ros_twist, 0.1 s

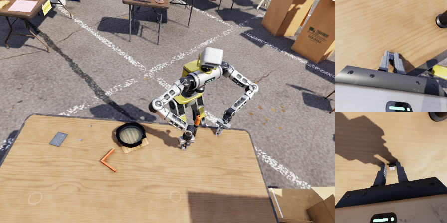R 336 -377 17, 0 0 -100, 34 94 0, 27. L 388 -51 16, 15 -56 -82, -97 -25 0, 13. Base. Camera 894 -1170 1396, -49 48 -73, 60 79 12

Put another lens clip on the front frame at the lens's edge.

right_twist: {linear: {x: -0.001, y: 0.001, z: -0.003}, angular: {x: 0.00, y: 0.00, z: 0.00}}
right_gripper: {position: 0.000}
left_twist: {linear: {x: 0.000, y: 0.000, z: 0.000}, angular: {x: 0.00, y: 0.00, z: 0.00}}
left_gripper: {position: 0.000}
cmd_vel: {linear: {x: 0.000, y: 0.000}, angular: {z: 0.00}}
